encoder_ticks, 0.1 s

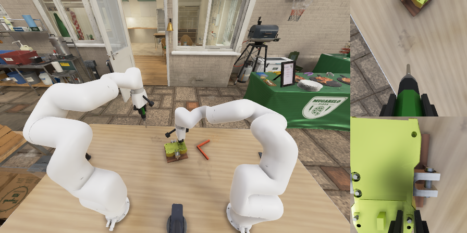R joints -2 25 43 113 -22 50 -56, 471 -6 109, 0 -1 -100, 94 34 0, 14. L joints 8 3 0 99 0 77 -107, 554 265 314, 1 1 -100, -91 41 -1, 32. Camera -76 4 816, 75 4 -66, 5 -100 0
2029,2328,2543,3337,1799,2622,1411,14,2134,2083,2050,3177,2044,2924,834,32

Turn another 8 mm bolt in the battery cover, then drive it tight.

2028,2327,2542,3337,1800,2623,1411,7,2134,2082,2050,3176,2044,2924,834,22
